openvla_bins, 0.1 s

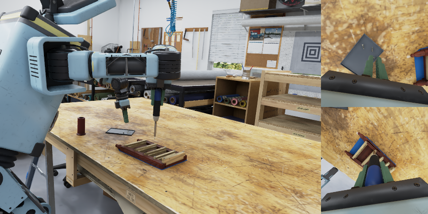R -16 -19 1248, -7 98 19, 97 2 23, 32. L -189 73 1489, 13 96 24, 35 18 -92, 10. Base. Camera 447, 6 -98 -19

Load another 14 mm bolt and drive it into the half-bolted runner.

129 131 126 128 128 128 0 126 132 135 125 125 139 23 128 128 128
